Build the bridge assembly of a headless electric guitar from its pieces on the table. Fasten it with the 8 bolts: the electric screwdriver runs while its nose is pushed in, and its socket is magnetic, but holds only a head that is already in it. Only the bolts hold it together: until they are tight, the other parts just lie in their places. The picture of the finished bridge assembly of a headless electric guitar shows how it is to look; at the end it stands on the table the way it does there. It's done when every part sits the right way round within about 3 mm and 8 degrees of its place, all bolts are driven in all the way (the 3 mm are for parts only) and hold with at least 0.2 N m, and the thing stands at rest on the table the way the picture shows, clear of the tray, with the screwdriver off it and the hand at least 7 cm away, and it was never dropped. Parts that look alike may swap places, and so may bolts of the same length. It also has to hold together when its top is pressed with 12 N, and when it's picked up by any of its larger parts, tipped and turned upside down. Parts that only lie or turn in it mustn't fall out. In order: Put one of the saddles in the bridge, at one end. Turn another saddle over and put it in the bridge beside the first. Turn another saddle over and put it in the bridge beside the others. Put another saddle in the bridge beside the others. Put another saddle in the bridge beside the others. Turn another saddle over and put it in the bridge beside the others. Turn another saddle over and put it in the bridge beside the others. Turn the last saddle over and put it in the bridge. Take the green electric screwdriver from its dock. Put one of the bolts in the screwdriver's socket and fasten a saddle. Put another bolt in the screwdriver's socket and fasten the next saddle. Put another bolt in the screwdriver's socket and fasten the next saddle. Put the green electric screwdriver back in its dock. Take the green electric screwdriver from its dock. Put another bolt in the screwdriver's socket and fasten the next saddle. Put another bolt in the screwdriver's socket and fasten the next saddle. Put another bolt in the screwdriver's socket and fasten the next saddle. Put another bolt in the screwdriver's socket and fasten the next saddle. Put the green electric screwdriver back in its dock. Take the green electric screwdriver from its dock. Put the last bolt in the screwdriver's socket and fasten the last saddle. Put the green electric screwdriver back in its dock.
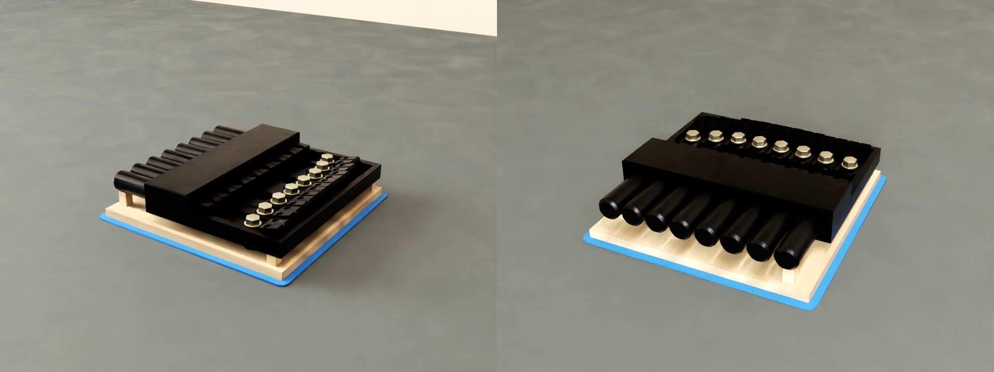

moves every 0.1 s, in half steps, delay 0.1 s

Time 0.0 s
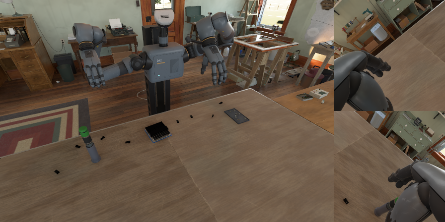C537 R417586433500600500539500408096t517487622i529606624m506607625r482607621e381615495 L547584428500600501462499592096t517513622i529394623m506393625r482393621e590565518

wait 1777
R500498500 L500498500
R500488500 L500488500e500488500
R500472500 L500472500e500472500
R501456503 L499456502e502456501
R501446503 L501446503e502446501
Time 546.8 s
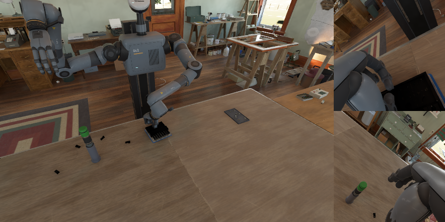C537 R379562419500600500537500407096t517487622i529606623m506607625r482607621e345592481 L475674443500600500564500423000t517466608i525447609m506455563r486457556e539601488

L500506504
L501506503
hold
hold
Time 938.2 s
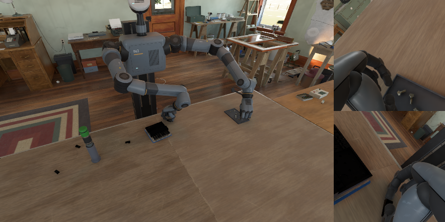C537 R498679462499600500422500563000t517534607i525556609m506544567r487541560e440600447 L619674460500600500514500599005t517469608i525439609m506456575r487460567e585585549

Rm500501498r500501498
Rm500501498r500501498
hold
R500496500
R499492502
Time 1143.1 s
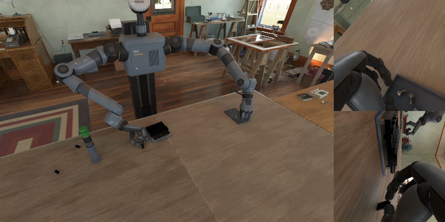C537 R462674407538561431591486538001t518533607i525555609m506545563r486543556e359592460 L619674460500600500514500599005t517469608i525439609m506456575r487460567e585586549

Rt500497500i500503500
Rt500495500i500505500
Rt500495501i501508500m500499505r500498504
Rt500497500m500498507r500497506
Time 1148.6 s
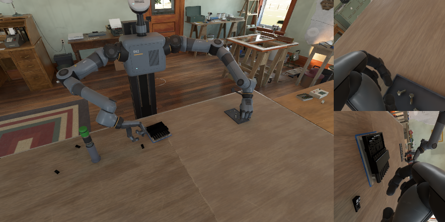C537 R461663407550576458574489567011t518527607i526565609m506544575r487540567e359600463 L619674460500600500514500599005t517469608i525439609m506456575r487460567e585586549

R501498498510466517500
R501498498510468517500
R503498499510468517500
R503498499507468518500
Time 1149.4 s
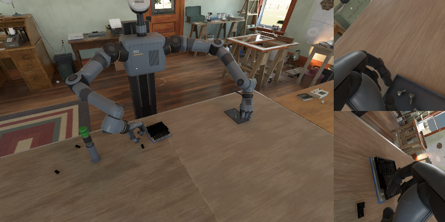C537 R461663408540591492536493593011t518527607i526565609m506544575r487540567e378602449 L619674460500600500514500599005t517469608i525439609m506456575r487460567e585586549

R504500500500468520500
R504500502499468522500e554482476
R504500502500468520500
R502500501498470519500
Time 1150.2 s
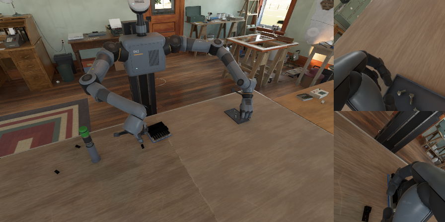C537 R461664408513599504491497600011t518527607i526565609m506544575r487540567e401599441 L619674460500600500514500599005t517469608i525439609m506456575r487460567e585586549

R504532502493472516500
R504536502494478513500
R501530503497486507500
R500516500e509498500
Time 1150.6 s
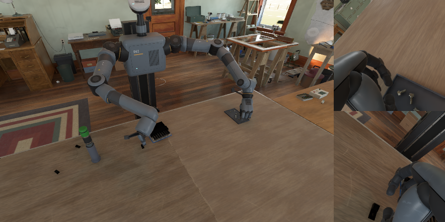C537 R462670408501600501470499595011t518527607i526565609m506544575r487540567e410600440 L619674460500600500514500599005t517469608i525439609m506456575r487460567e585586549

R500504500
hold
hold
hold
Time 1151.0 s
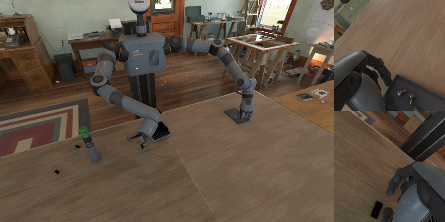C537 R462672408500600500468500595011t518527607i526565609m506544575r487540567e412600440 L619674460500600500514500599005t517469608i525439609m506456575r487460567e585586549

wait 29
R499502502500502500500t500501500i500499500
R497506501500506500500t500503499i500497498m500500499r500500499
R496510500500508500500t500505499i499495498m500500497r500500497
R496510498500508500500
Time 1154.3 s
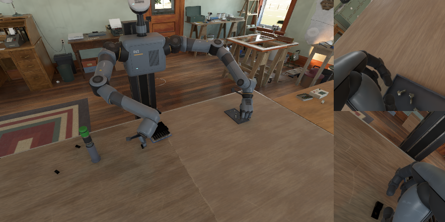C537 R462673408500600500471500596008t518529607i525563608m506544574r487540566e411601440 L619674460500600500514500599005t517469608i525439609m506456575r487460567e585586549

R498510499500508500500t500503499m500500497r500500497
R499510502500508500500t500498501i500503502m500500503r500500503
R497510501500508500500r500500503
R498510499
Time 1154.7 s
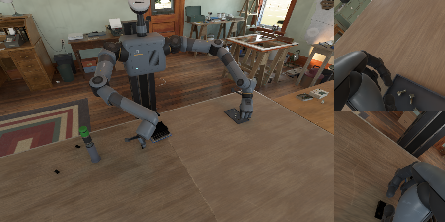C537 R461675409500600500476500597005t518531607i525562608m506543573r487540565e411602441 L619674460500600500514500599005t517469608i525439609m506456575r487460567e585586549

R498510499i500501500
R500510500
R500508500
R499506502
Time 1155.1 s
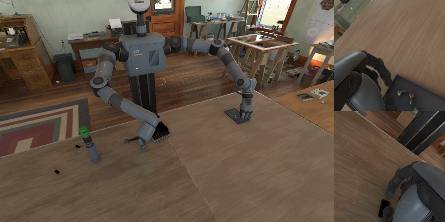C537 R461677408500600500478500597008t517529608i525564609m506544575r487540566e411603441 L619674460500600500514500599005t517469608i525439609m506456575r487460567e585586549

R499504502
R500504500
hold
R500504500
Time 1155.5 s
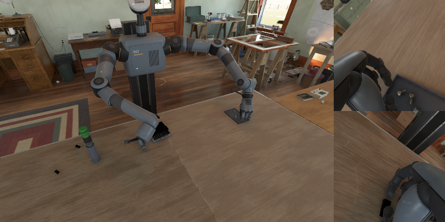C537 R461678408500600500478500597008t517529608i525564609m506544575r487540566e411603441 L619674460500600500514500599005t517469608i525439609m506456575r487460567e585586549

hold
R498502499
R498502499
R500504500
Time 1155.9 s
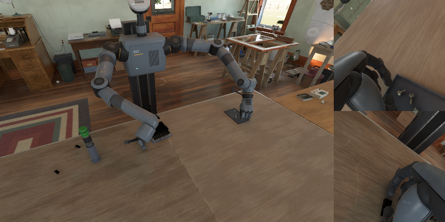C537 R461679408500600500478500597008t517529607i525564609m506544575r487540566e412603441 L619674460500600500514500599005t517469608i525439609m506456575r487460567e585586549

R500500500
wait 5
Rt499499500
hold
hold
hold
Rt500500501
hold
Rt500504500i499496500
R500502500i499495500
Rt500504500
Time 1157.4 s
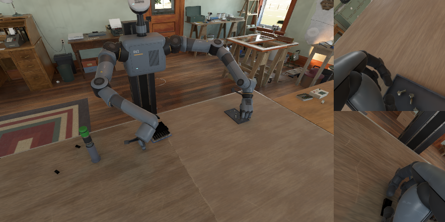C537 R461679408500600500478500597007t517530608i525563609m506544575r487540566e412604441 L619674460500600500514500599005t517469608i525439609m506456575r487460567e585586549

Ri499495500
Rt500502500i499495500
Rt500502500i499495500
Rt500500501i500500499
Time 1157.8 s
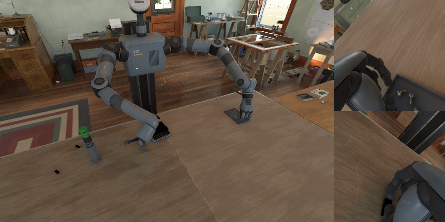C537 R461679408500600500478500597000t517533607i525557609m506544575r487540566e412604441 L619674460500600500514500599005t517469608i525439609m506456575r487460567e585586549

R500502500t501501499i500498498m500500499
Rt501504498i500495497m500500497r500500497
Rt501506497i499493497
Rm500500497r500500497
Rm500500497r500500497
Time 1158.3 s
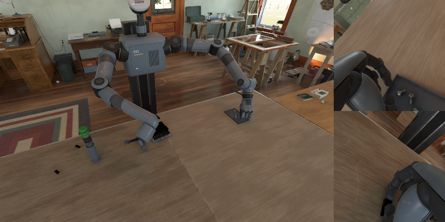C537 R461679408500600500478500597000t517534607i525556609m506544572r487540564e412604441 L619674460500600500514500599005t517469608i525439609m506456575r487460567e585586549

Rm500500497r500500497
Rm500500497r500500497
Rm500500497r500500497
Rm500500497
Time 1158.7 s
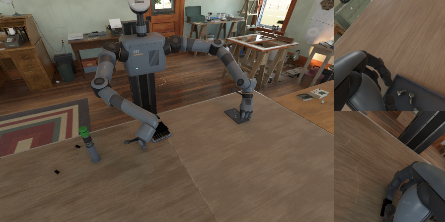C537 R461679408500600500478500597000t517534607i525556609m506544569r487540560e412604441 L619674460500600500514500599005t517469608i525439609m506456575r487460567e585586549

Rm500500497r500501498
Rm500500497r500501498
hold
R500498500m500501498r500501499
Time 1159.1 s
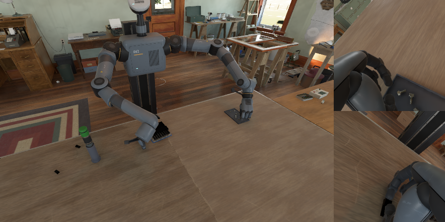C537 R461679408500600500478500597000t517534607i525556609m506544565r487541558e412604441 L619674460500600500514500599005t517469608i525439609m506456575r487460567e585586549

R498492499
R498486499t502507497i500493496r500502499
R500480500
R500474500
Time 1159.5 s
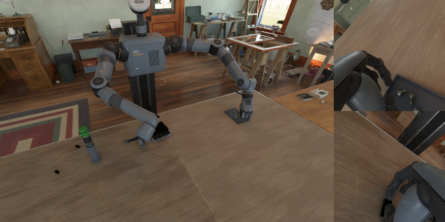C537 R461677408500600500478500597000t516534607i525555609m506545563r486543556e411603441 L619674460500600500514500599005t517469608i525439609m506456575r487460567e585586549

R500470500
R501478498
hold
hold
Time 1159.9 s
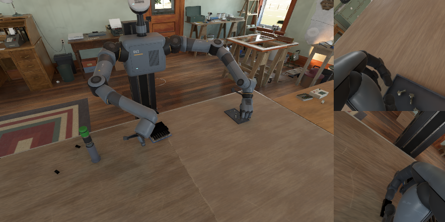C537 R461672408500600500478500597000t516534607i525555609m506545563r486543556e409601440 L619674460500600500514500599005t517469608i525439609m506456575r487460567e585586549

R499500502
hold
hold
hold
hold
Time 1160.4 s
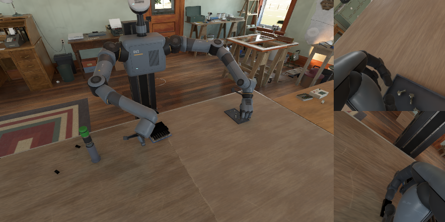C537 R461672408500600500478500597000t516534607i525555609m506545563r486543556e409601440 L619674460500600500514500599005t517469608i525439609m506456575r487460567e585586549

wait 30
Rt503508497
hold
hold
hold
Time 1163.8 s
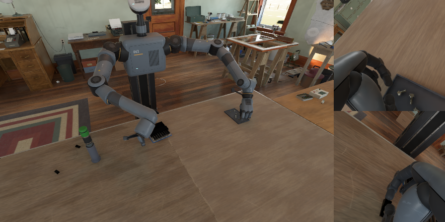C537 R461672408500600500478500597000t517534608i525556609m506545563r486543556e409601440 L619674460500600500514500599005t517469608i525439609m506456575r487460567e585586549

Ri499493497
hold
hold
hold
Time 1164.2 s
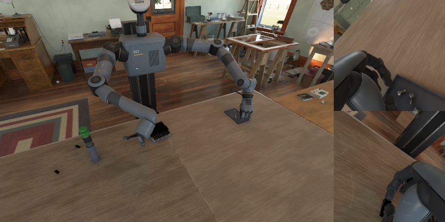C537 R461672408500600500478500597000t517534608i525555610m506545563r486543556e409601440 L619674460500600500514500599005t517469608i525439609m506456575r487460567e585586549

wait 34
R501490503
R505470509
R514454524
R525448546500498500500
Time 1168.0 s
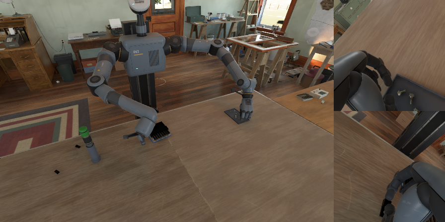C537 R461669409500600500478500597000t517534608i525555610m506545563r486543556e408600440 L619674460500600500514500599005t517469608i525439609m506456575r487460567e585586549

R534456567500496500500
R541478581500494500500e489494500
R543494587
R543500587502496501500
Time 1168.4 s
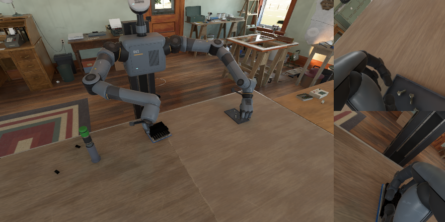C537 R468661422500600499475501597000t517534608i525555610m506545563r486543556e404598440 L619674460499600500514500599005t517469608i525439609m506456575r487460567e585586549

R542504588502494501500
R544510589
R538516578501496498500
R528524556
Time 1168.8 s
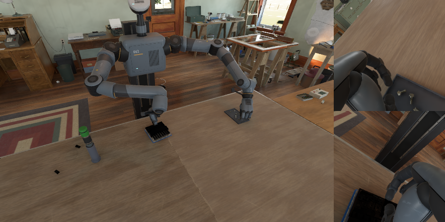C537 R478662441499600499472500596000t517534608i525555610m506545563r486543556e406601440 L619674460500600500514500599005t517469608i525439609m506456575r487460567e585586549

R516530529e516512503
R507534510
R503528499
R498522499
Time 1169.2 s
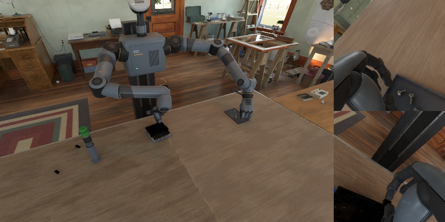C537 R482668449500600500471500596000t517534608i525555610m506545563r486543556e409604441 L619674460500600500514500599005t517469608i525439609m506456575r487460567e585586549

R498514499500500500500
hold
hold
hold
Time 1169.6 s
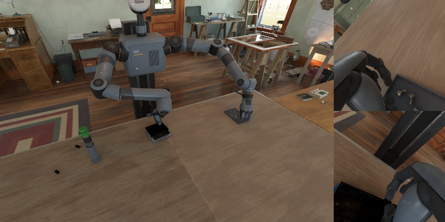C537 R482671449499600500471500596000t517534608i525555610m506545563r486543556e410605442 L619674460500600500514500599005t517469608i525439609m506456575r487460567e585586549

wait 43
Rt502508496
hold
hold
R500500500500498500500
R498502499500496500500
R498504499
R500506500
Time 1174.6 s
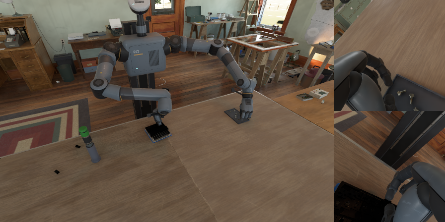C537 R481671448500600500469500595000t517534608i525555610m506545563r486543556e410605442 L619674460500600500514500599005t517469608i525439609m506456575r487460567e585586549

R500506500
R500504500
R500504500
R500504500
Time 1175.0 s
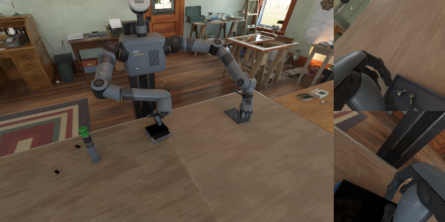C537 R481672448500600500469500595000t517534608i525555610m506545563r486543556e410606442 L619674460500600500514500599005t517469608i525439609m506456575r487460567e585586549

hold
hold
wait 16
R498502499
R496504498
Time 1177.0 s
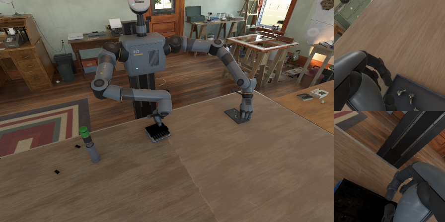C537 R481673448500600500469500595000t517534608i525555610m506545563r486543556e410606442 L619674460500600500514500599005t517469608i525439609m506456575r487460567e585586549

hold
R498502499
R500502500
R500502500
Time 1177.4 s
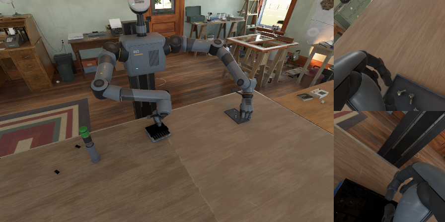C537 R481674448500600500469500595000t517534608i525555610m506545563r486543556e410606442 L619674460500600500514500599005t517469608i525439609m506456575r487460567e585586549

R500502500t502507496
hold
R500502500
R500500500
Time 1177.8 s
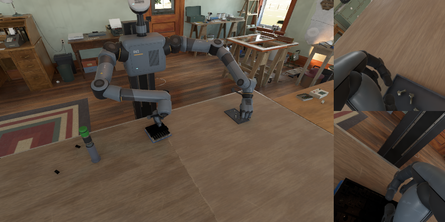C537 R481674448500600500469500595000t517534607i525555610m506545563r486543556e410606442 L619674460500600500514500599005t517469608i525439609m506456575r487460567e585586549

hold
hold
hold
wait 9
R501502498
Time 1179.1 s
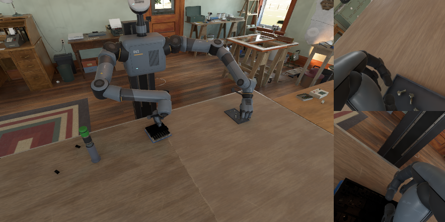C537 R481674448500600500469500595000t517534607i525555610m506545563r486543556e410606442 L619674460500600500514500599005t517469608i525439609m506456575r487460567e585586549

hold
R498502499t501507497
hold
R497502501
